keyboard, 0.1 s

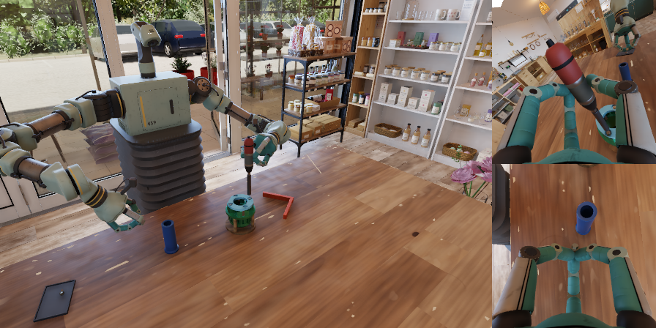R -333 569 718, 47 82 34, 12 33 -94, 0, tips 0 -8 132, 7 5 132, -5 3 131. L 16 429 884, -48 3 -88, -88 0 48, 21, tips 0 29 146, 6 -12 140, -5 -13 140. Base. Camera 1460, 0 46 89, 100 1 0

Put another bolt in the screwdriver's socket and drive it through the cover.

R> d17 r2 w12 i2 e1 l3 L> a8 r7 s2 e1 x15
